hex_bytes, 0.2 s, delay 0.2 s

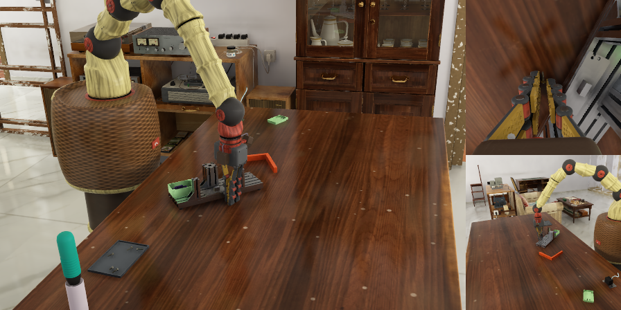R -39 790 1532, -4 100 3, -78 -5 62, 10. Base. Camera 809, -2 39 92, 100 4 0

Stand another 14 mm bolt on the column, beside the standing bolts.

805804806800800800F2C800800800
